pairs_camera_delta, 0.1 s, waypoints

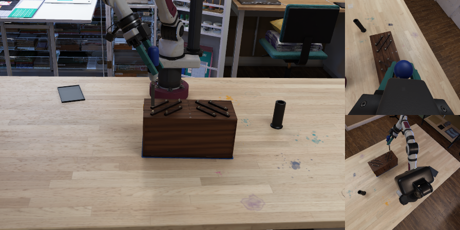R -48 -142 1287, 50 84 22, -36 43 -83, 35. Camera 808, 4 -88 -48

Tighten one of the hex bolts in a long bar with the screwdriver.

position x=+0 y=-1 z=+0 rotation rx=+0.1 ry=-0.6 rz=-0.3 grip=-10
